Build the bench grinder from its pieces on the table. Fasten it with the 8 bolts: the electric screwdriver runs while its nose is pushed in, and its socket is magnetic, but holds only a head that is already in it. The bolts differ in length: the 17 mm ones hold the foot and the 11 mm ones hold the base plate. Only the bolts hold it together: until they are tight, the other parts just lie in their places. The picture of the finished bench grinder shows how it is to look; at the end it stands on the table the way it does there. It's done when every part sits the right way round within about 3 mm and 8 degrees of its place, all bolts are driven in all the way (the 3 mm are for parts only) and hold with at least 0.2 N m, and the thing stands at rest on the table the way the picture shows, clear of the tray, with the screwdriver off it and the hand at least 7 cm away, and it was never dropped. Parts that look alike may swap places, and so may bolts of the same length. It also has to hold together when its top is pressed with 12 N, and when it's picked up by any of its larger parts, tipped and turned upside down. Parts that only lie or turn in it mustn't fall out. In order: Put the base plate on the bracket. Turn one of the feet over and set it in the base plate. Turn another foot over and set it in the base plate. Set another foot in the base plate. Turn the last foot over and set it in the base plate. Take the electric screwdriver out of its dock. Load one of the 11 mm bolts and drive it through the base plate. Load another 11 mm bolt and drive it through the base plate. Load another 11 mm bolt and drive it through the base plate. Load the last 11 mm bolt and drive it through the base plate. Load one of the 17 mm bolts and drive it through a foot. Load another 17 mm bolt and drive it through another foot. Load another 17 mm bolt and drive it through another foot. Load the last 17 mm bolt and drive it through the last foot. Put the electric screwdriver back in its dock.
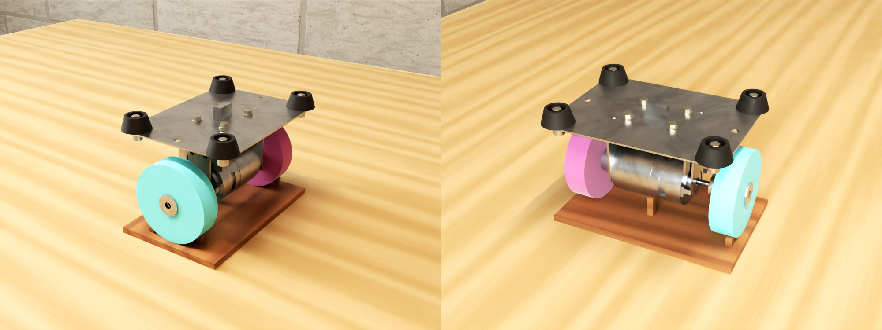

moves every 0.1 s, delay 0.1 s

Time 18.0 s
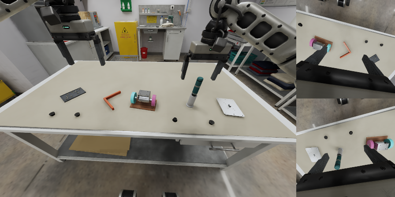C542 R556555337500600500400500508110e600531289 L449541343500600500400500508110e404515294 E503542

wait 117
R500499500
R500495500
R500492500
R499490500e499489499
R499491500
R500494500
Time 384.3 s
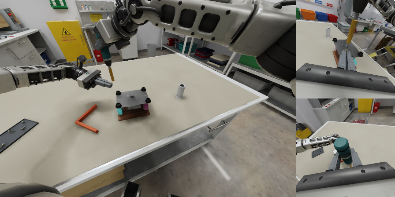C542 R463528352428550549557500582030e564513289 L463571351594524476475501403003e396535298 E513542

L505498499
L502499500
hold
L500500499
hold
hold
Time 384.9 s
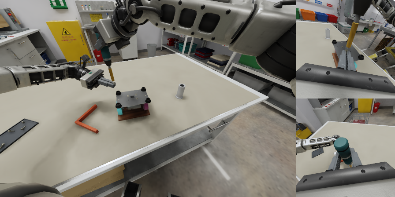C542 R463528352428550549557500582030e564513289 L466570351594524476475500403003e396535298 E513542

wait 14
L500499500
L501497499
L501496499
L500495500
L500495500
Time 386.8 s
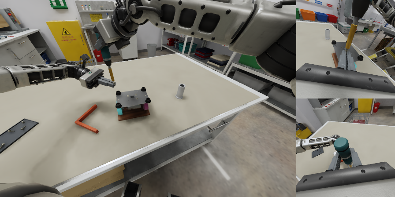C542 R463528352428550549557500582030e564513289 L466569350594524476475500403003e395534297 E513542

L500496500
L500497500
L500497500
L500497500
L500497500
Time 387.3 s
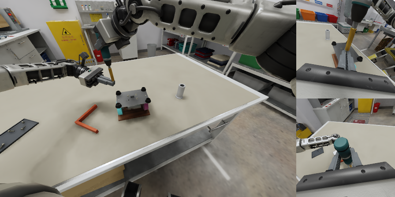C542 R463528352428550549557500582030e564513289 L466567351594525476475500403003e395534297 E513542

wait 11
L500499499
hold
L499498499
L500498499
L500499499
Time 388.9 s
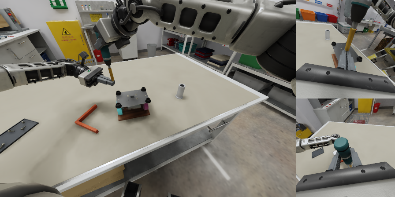C542 R463528352428549549557501582030e564513289 L466567350594525476475500403003e395534297 E513542

L500499499
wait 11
L500497500
L500496500
L500495500
L500495500
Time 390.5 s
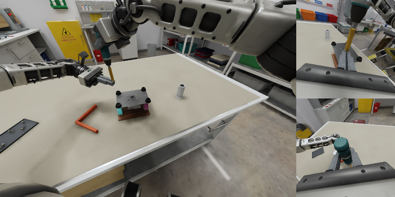C542 R463527352428550549557501582030e564513289 L466567350594525476475500403003e395534296 E513542

L500495500
L500495500
hold
hold
hold
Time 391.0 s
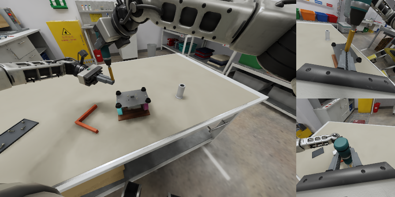C542 R463527352428549549557501582030e564513289 L466565350594525476475500403003e395533296 E513542

hold
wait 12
L500499500500500500515
L500500500500500500506
L500502500500500499516
L500504500
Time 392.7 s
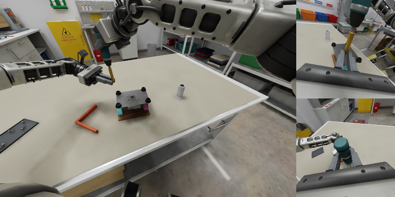C542 R463528352428550549557500582030e564513289 L466565350594525476475501403011e395533296 E513542

L499505500499500500526
L497504500
R501499499 L496503500500500501531
R504501497 L496501499
R509503495 L499500496500500501516
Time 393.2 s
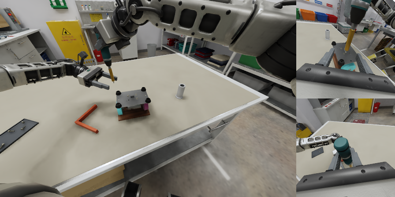C542 R463528352428550549557500582030e564513289 L465567350594525476475500403070e395534297 E513542

R515505491 L506500492500500503500
R519508487 L511500488501500504511
R521509485 L514499486501500504500
R521511485 L514499486501500503511
R522511485 L513499487501500503500
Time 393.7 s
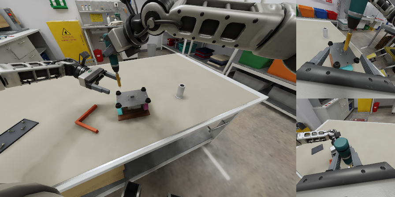C542 R472533346428550549557500582030e574513287 L469567345592530476475500403106e392533294 E513542

R520512487 L511500489501500503504
R515514490 L508500492500500503500
R509515493 L505499496
R504514497
R501511499
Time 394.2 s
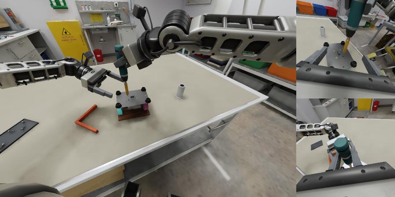C542 R480539340428550549557500582030e585515284 L473567341591534476475500403110e390532291 E513542

R499507500
R499504499
hold
R499500500
hold
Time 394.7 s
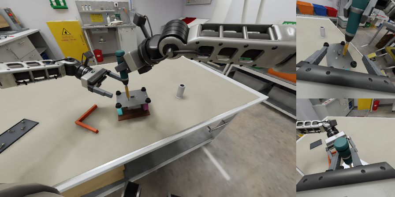C542 R480543340428550549557500582030e585517284 L474566341591534476475500403110e390532291 E513542

hold
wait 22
R501501499
hold
R501502500
R500502500
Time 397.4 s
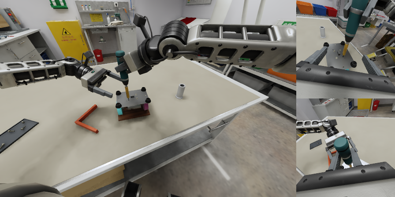C542 R480544340428550549557500582030e585517284 L474566341591534476475500403110e390532291 E513542

R500502500
R500502500
hold
R500501500
hold
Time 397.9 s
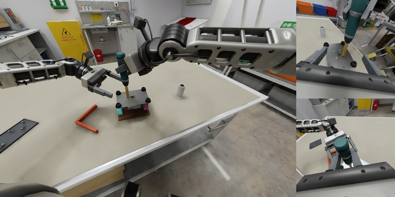C542 R480545340428550549557500582030e585518284 L474566341591534476475500403110e390532291 E513542

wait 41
R500500500 L499500500
R500501499 L494499501
R500503499 L488498502
R500504499 L478496504499499500500
R500505500e499498500 L471495506496497501500e495497493
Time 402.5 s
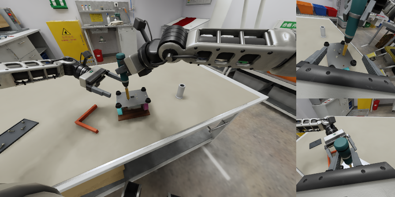C542 R480546340428550549557500582030e585518285 L471566341591534476475500403110e390532291 E513542

R500505500 L468497505489493502500
R499506500 L470499503483490503496
L474504500476486503500
R499505500 L478506498472483504497
R500505500 L479506497470481504500
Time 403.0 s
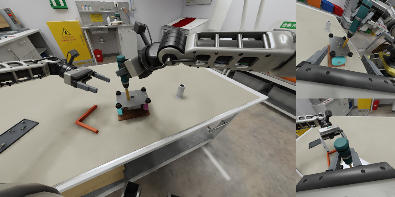C542 R480547340428550549557500582030e585518285 L457565344592534481487480403106e386532285 E513542

R500505501499501500500 L479506496469481504500
L478507496469481504500
R500505500 L477508496469481504495
R500505500 L477508495469481503500
L478507495470481503500
